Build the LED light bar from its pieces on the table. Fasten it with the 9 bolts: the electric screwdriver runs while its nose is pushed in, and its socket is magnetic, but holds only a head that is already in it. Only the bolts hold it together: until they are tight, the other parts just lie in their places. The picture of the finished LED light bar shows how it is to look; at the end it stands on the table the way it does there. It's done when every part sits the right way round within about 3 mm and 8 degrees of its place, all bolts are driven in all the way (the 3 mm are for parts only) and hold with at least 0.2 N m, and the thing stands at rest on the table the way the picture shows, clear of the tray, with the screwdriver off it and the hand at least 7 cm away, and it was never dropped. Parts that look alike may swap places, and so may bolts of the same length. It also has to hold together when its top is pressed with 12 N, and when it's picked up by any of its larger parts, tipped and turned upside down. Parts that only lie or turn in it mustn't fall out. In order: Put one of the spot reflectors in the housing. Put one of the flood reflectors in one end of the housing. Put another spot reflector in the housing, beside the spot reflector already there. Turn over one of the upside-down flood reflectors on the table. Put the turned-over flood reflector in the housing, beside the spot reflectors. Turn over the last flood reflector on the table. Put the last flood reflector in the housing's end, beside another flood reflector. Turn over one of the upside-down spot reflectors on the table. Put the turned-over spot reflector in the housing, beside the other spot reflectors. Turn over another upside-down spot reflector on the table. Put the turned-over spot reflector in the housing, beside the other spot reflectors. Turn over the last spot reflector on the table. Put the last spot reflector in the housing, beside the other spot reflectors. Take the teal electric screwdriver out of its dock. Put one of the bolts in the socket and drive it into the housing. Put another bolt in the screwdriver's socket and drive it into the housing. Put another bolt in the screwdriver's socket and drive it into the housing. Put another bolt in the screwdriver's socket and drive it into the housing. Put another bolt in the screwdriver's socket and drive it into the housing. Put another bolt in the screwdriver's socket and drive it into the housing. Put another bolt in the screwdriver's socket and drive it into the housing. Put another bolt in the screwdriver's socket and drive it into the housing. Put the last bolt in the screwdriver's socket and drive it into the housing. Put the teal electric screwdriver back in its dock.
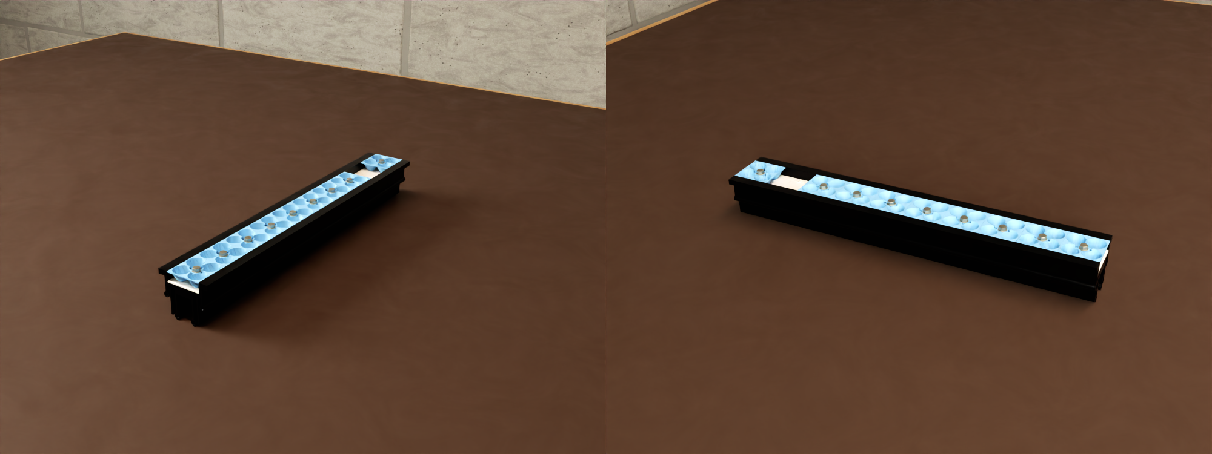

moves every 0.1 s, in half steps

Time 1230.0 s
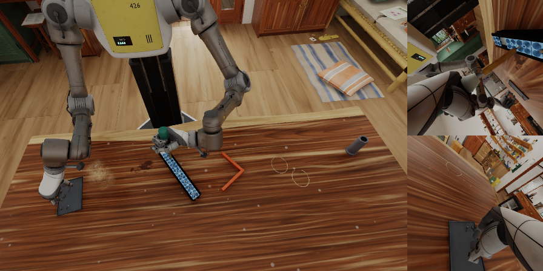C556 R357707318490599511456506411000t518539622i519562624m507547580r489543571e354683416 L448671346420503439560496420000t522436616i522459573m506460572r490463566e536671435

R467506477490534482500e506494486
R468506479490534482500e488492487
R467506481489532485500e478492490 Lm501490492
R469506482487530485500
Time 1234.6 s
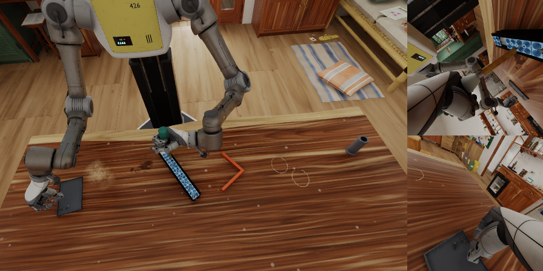C556 R348710311511599499427507432000t518539622i519562624m507547580r489543571e354681413 L448671346420503439560496420000t522436616i522459573m506460573r490463566e536671435

Lm499490492
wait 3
Lr500493493
hold
hold
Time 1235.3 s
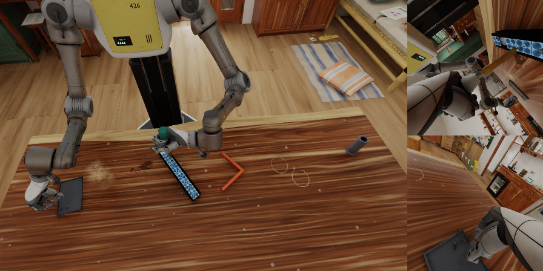C556 R348710311511599499427507432000t518539622i519562624m507547580r489543571e354681413 L448671346420503439560496420000t522436616i522459573m506460573r490463566e536671435

hold
hold
Lm500490491
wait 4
L496502499
L492508496
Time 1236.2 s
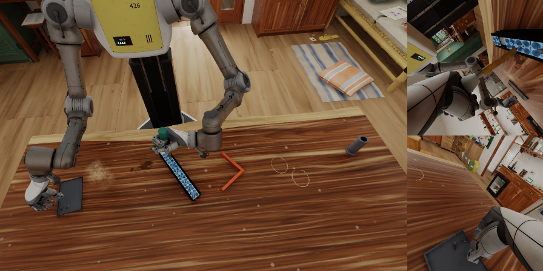C556 R348710311511599499427507432000t518539622i519562624m507547580r489543571e354681413 L447672346420503439560496420000t522436616i522459573m506460572r490463566e536671435

L492508496
L496504499
Lm501490492
hold
hold
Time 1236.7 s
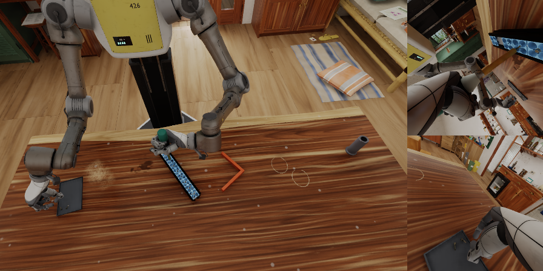C556 R348710311511599499427507432000t518539622i519562624m507547580r489543571e354681413 L447673345420503439560496420000t522436616i522459573m506460572r490463566e535672435

L499498503m500490492
L499500503i501494489
Lr499492493
L499500503
hold
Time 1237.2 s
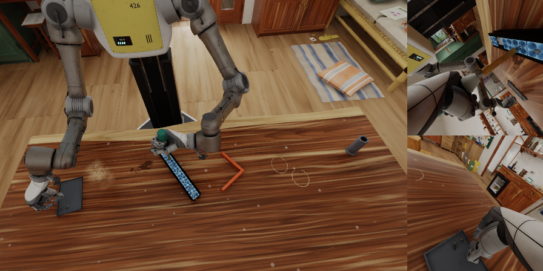C556 R348710311511599499427507432000t518539622i519562624m507547580r489543571e354681413 L446673345420503439560496420000t522436616i522459573m506460572r490463566e535672435

hold
L501502502
Lm499490492
hold
hold
hold
hold
hold
Lm500490492
hold
hold
Li500493489
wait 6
Lm501490492
hold
hold
hold
hold
hold
Lm500490492
Li501494489
hold
Lr499492494
hold
hold
hold
Lm499490491
hold
Lr500492493
hold
hold
hold
Lm500490492
hold
hold
hold
Li500494489
hold
hold
hold
hold
Lm501490492
hold
hold
hold
Lr499492493
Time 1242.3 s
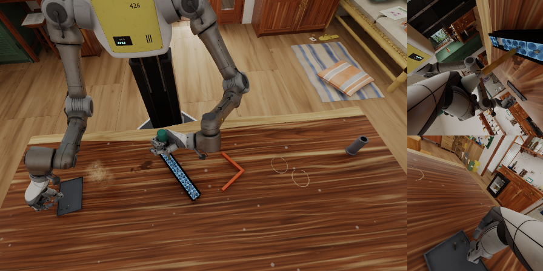C556 R348710311511599499427507432000t518539622i519562624m507547580r489543571e354681413 L446674345420504440560496420000t522436616i521459573m506460573r490463566e535671434

L501498502
L501494502
L501492504m500490491
hold
L499496503
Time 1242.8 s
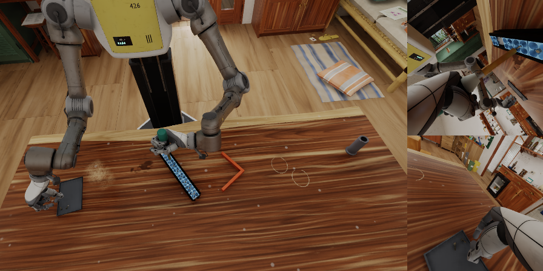C556 R348710311511599499427507432000t518539622i519562624m507547580r489543571e354681413 L447673345421503439560496420000t522436616i521459573m506460572r490463566e535672435

L498500501
Lm499490492
L499500503
hold
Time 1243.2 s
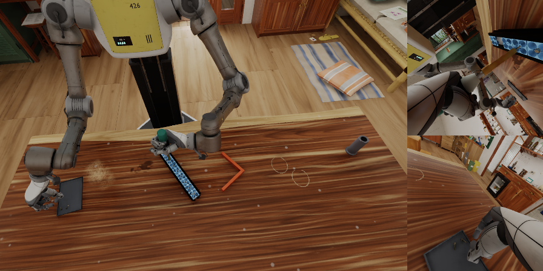C556 R348710311511599499427507432000t518539622i519562624m507547580r489543571e354681413 L446674345420503439560496420000t522436616i521459573m506460572r490463566e535672435

L499500503
hold
L501500502
hold
hold
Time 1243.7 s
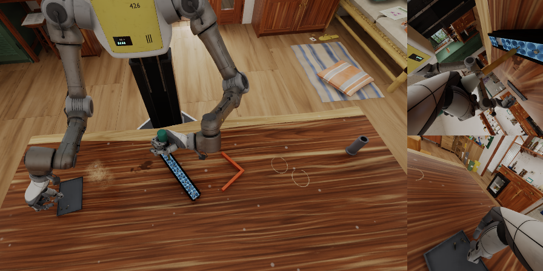C556 R348710311511599499427507432000t518539622i519562624m507547580r489543571e354681413 L446674345420503439560496420000t522436616i521459573m506460572r490463566e534672435

hold
Lm500490492
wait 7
Li501494489
Lm501490491
hold
hold
hold
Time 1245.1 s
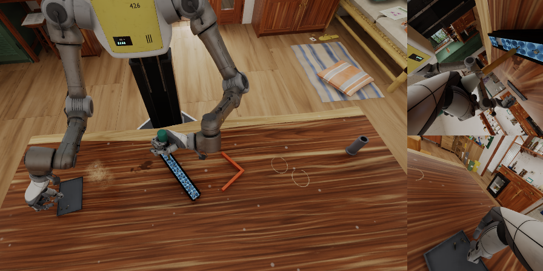C556 R348710311511599499427507432000t518539622i519562624m507547580r489543571e354681413 L446674345420503439560496420000t522436616i522459573m506460573r490463566e534672435

hold
Lm500490492
hold
hold
Lm499490492
hold
hold
hold
hold
hold
hold
Li500493489
hold
hold
hold
hold
hold
hold
hold
Lm500490491
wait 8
Lr499492494
Lm501490492
hold
hold
hold
hold
Li501494489m500490492
hold
Lr499492493
L501500502
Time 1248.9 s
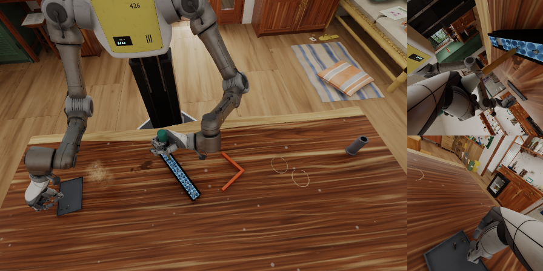C556 R348710311511599499427507432000t518539622i519562624m507547580r489543571e354681413 L446674345420503439560496420000t522436616i522459573m506460573r490463566e534672435

L502504499m499490491
L502504499
L500502500
Lr500492493
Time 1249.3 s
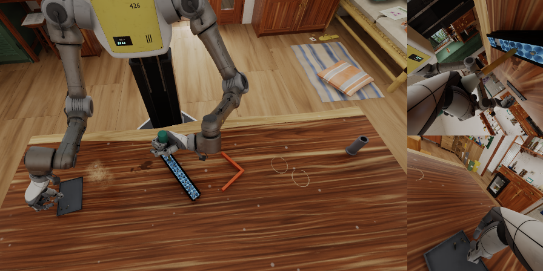C556 R348710311511599499427507432000t518539622i519562624m507547580r489543571e354681413 L447675345421503439560496420000t522436616i522459573m506460572r490463566e534672435

L498500501
hold
L502498499i500494489
L504498499499500498500
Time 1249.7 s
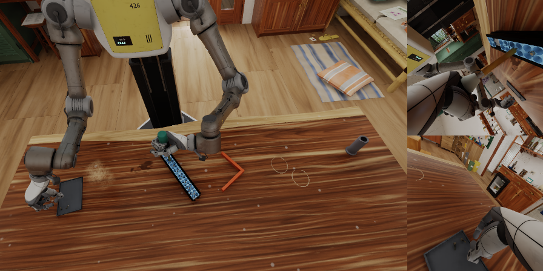C556 R348710311511599499427507432000t518539622i519562624m507547580r489543571e354681413 L447675344421503439561496420000t522436616i522459573m506460572r490463566e534672434

Lm500490492
L498498501
L495500504
L494498506r499492493
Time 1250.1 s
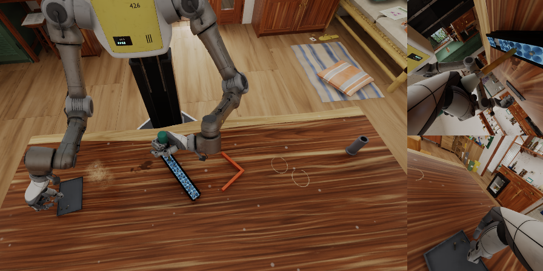C556 R348710311511599499427507432000t518539622i519562624m507547580r489543571e354681413 L446675344421504439561496421000t522436616i522459573m506460572r490463566e534672434

L494498508
L496498508
L496498508
L497498505e501498497
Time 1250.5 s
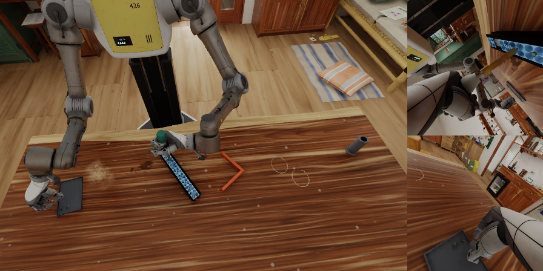C556 R348710311511599499427507432000t518539622i519562624m507547580r489543571e354681413 L446675345421504439560495420000t522436616i522459573m506460572r490463566e534672435

L500498500
L504500499
L504500499
L502502499
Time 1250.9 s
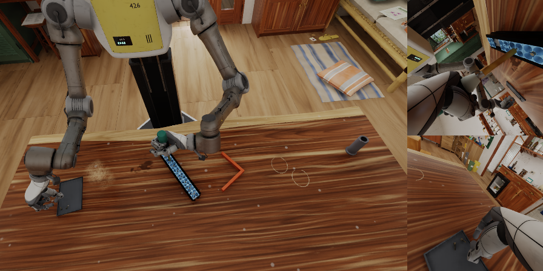C556 R348710311511599499427507432000t518539622i519562624m507547580r489543571e354681413 L446676345420504439560495420000t522436616i522459573m506460573r490463566e534672434

L500504500
L500504500
L500506500
hold
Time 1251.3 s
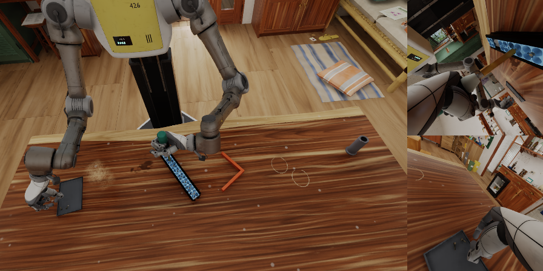C556 R348710311511599498427507432000t518539622i519562624m507547580r489543571e354681413 L446676345421504439560496420000t522436616i521459573m506460572r490463566e534672434

hold
hold
hold
hold
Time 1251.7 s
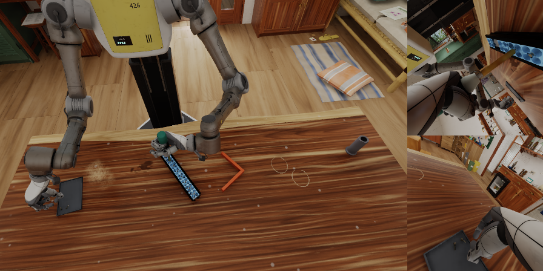C556 R348710311511599499427507432000t518539622i519562624m507547580r489543571e354681413 L446676344421505439560496420000t522436616i521459573m506460572r490463566e534672434

hold
Lm501490492
L501504502
hold
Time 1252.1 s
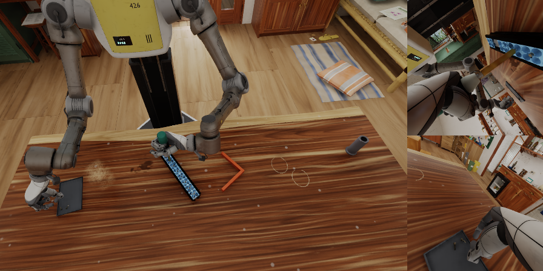C556 R348710311511599498427507432000t518539622i519562624m507547580r489543571e354681413 L446676344421505439561496420000t522436616i521459573m506460573r490463566e534672434

hold
L501504502
hold
L501504502m500490492
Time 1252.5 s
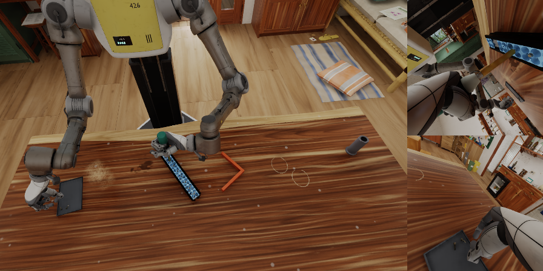C556 R348710311511599498427507432000t518539622i519562624m507547580r489543571e354681413 L446677344421505439560496420000t522436616i521459573m506460573r490463566e534672434

hold
L501504502
hold
L501504504
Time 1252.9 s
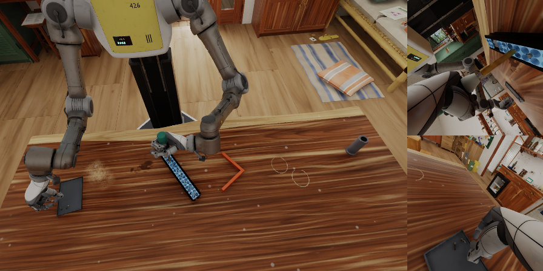C556 R348710311511599499427507432000t518539622i519562624m507547580r489543571e354681413 L446677344421505439560496420000t522436616i521459573m506460573r490463566e534672434

Lm499490492
L501504502
hold
L501504502
